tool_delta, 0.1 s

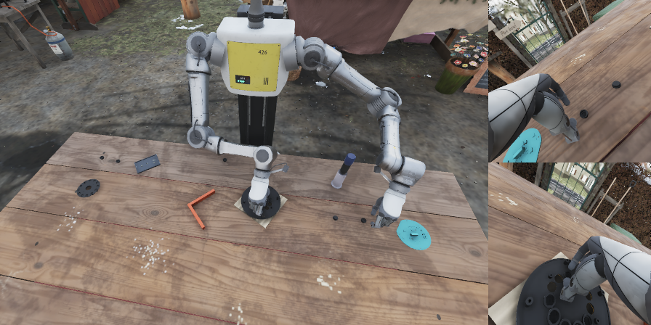R 54 847 433, 8 99 -13, -38 -9 -92, 10, tips 17 32 122, 18 69 124, 7 47 79, -11 43 71. L 483 834 376, -14 99 -3, 38 8 92, 18, tips 16 -27 122, 17 -75 124, 7 -47 80, -10 -44 71. Base. Camera 870, -2 78 63, 100 2 0

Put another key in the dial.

R500500495500500500499t500500500i499500500m500500500r500500500 L500500500500500500501t500500500i500500500m500500500r500500500 B500500500
